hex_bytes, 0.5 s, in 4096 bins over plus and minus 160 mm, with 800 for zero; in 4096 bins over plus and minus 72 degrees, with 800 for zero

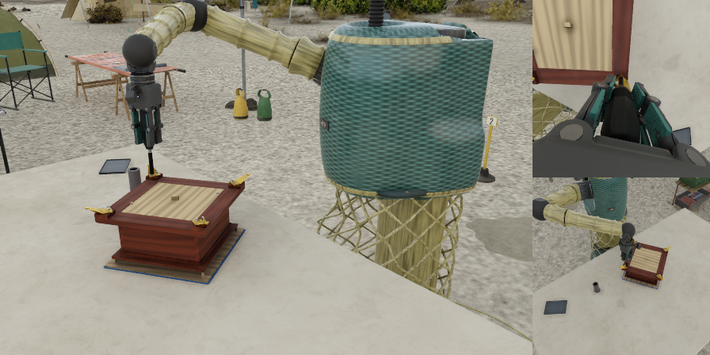R -328 395 1293, -1 100 -1, -87 0 50, 30. Base. Camera 661, 0 37 93, 100 1 0

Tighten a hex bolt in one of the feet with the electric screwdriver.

7FD807830800800800FFE800800800
